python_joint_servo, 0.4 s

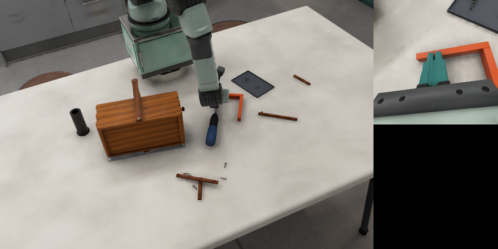R joints -3 67 5 104 31 53 11, 293 115 24, -63 41 -66, 55 84 0, 2. Camera 1240 -337 920, -67 22 -70, 39 92 -8
arm.servo_j([-0.058, 1.177, 0.079, 1.817, 0.539, 0.932, 0.189])
arm.gripper.move(0.002)

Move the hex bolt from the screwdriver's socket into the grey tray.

arm.servo_j([-0.057, 1.164, 0.084, 1.831, 0.538, 0.935, 0.192])
arm.gripper.move(0.000)
